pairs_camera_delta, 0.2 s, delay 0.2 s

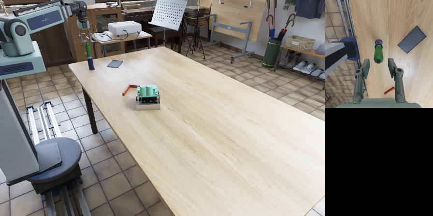R -571 -513 1560, -1 84 55, 84 -29 46, 48. Base. Camera 1428, 1 -84 -55

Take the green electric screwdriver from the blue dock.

position x=+0 y=+46 z=+28
